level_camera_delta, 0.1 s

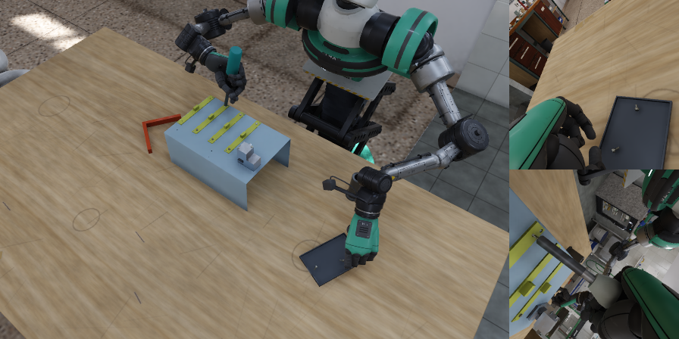R -63 776 869, 19 26 -95, 93 24 26, 0, tips 15 52 119, 23 43 123, 5 36 118, -9 39 72, -22 37 69. L 234 970 484, -1 100 0, 24 0 97, 2, tips 17 -34 106, 18 -60 108, 6 -43 74, -10 -40 66, -21 -39 60. Base. Camera 1013, -1 78 62, 100 1 0

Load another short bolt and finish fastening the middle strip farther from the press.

R490492507491501488500t514523485i490477484m499495496r500501494l502502491 L500500500500500500501t500500500i499500500m500500500r500500500l500500500 B500500500
